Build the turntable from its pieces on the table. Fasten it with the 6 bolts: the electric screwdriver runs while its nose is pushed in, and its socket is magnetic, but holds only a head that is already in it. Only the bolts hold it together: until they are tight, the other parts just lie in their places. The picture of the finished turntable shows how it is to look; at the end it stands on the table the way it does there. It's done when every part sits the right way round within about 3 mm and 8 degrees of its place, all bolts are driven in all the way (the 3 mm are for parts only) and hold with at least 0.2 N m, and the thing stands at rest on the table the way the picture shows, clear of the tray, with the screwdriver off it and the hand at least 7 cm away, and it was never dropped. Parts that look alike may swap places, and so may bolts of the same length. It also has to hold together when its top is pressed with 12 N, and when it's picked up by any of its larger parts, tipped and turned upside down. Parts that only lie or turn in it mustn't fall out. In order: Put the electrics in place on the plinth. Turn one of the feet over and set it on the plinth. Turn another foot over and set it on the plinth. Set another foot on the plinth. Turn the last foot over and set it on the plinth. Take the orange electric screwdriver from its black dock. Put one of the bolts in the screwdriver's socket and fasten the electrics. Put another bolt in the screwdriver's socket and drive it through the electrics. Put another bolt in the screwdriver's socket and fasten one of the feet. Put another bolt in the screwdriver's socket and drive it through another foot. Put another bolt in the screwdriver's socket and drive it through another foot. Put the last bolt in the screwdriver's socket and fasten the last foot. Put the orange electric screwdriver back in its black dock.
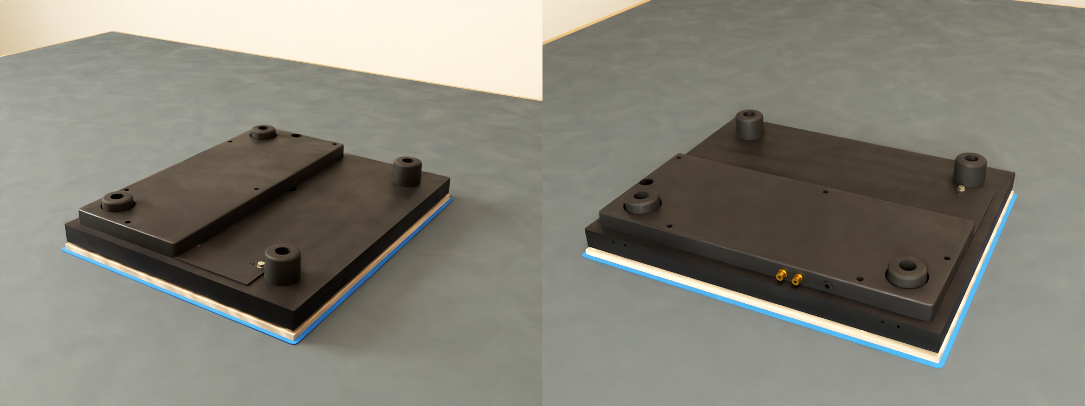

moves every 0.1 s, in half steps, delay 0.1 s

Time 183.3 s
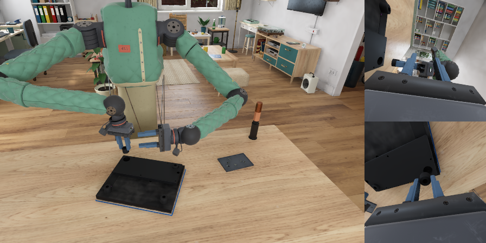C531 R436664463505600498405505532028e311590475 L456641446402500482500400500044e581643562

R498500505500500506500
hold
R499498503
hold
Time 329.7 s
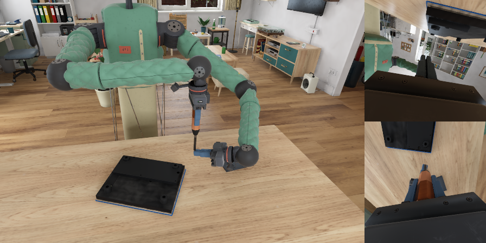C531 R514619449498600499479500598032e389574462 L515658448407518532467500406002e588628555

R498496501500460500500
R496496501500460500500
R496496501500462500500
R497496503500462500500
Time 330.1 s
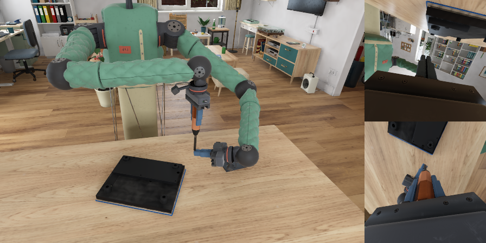C531 R514619449499600499452500588032e389574462 L515658448407518532467500406002e588628555

R499496503500460500500
R499496503500460500500
R499496503500462500500
R497496503499460498500
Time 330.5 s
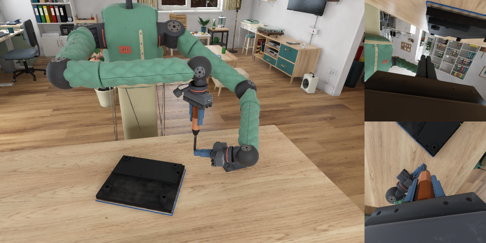C531 R515619449499600499428500570032e389573462 L515658448407518532467500406002e588628555

R496496501499460498500
R496496501500460500500
R498498501500462500500
R499498503500468500500
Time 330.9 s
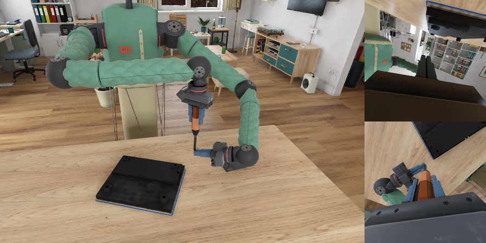C531 R514619448499600498411500546032e389572462 L515658448407518532467500406001e588628555

R499498503500476500500
R499498503499486498500
hold
hold
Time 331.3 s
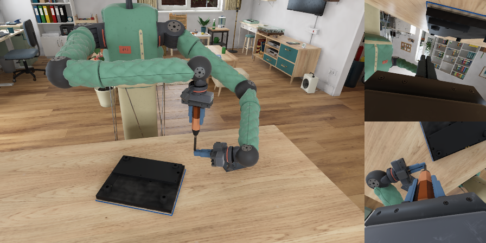C531 R514619448500600498406500535032e389572462 L515658448407518532467500406002e588628555

R499496503500500500500 L497494503501500502500
hold
hold
hold
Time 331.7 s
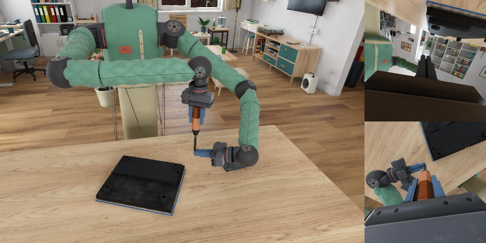C531 R515619448499600499406500535032e389572462 L515658449407517532467500406002e588628555

hold
hold
L496496501500500500514
L496496501500500500507
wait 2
L499496503
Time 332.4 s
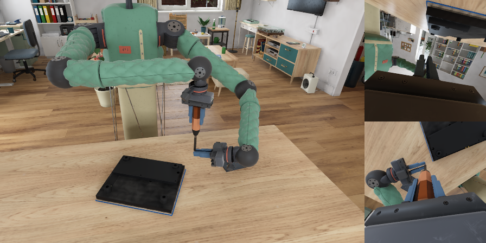C531 R515620448499600499406500535032e389572462 L515658448407517532467500406008e588628555

R496494501 L503494501
R494492502 L506494500
R494486502 L510494499499500498500
R491482503 L516494499501498496500
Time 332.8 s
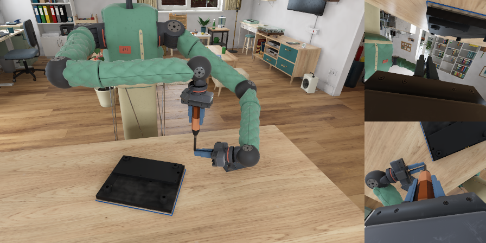C531 R514619448500600499406500535032e388572462 L516657448407518532467500406008e588627555

R477484506 L524498502500494489500
R459490510 L529504505500492483500
R437500514 L529510509502490476500
R417508516 L528514514503486471500
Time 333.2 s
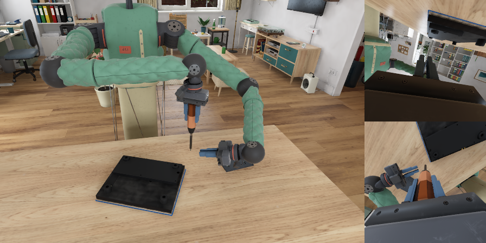C531 R506618450500600498406501535032e380572461 L522659449408528528473505404008e592624558

R405516520 L527516518501484468500
R402520522 L530518519503482465500e529466524
R402522523 L531518521503484465500
R400522522 L535520522503484465500
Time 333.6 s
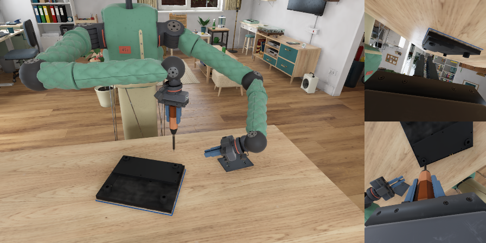C531 R486623454500600498407501535032e360576461 L529663453415549518486512402008e600616566

R402520522 L532518519501484468500
R401522520 L532520519503482465500
R401524520 L533518520503482465500
R400524518 L531516521503484465500
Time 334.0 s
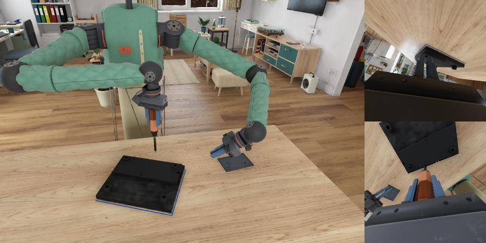C531 R466628458500600498406501535032e340579463 L536668456428569509502516401008e606609573

R400522518 L533516520503484465500
R401520520 L533518520503484465500
R409516519 L534516518501484466500
R419512518 L533514520501484466500
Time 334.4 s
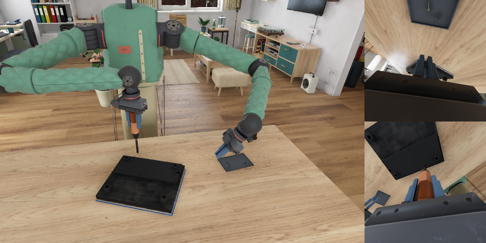C531 R446634461500600498406501535032e320582469 L543672460446584503518515403008e609603578

R439508513 L535514522503484465500e506478500
R458506508500500500500 L535514522503484467500
R478502503 L536512519503484467500
R490500501 L533514522503484465500
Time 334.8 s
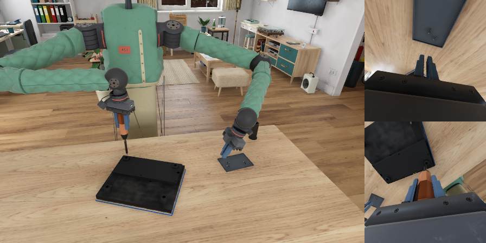C531 R436636463500600498406501535032e311583473 L551675465468595500533511406008e612598581

L533512522503484465500
R496496501 L531510523503484467500
L528508520503486471500
R497496503 L522506516502488476500
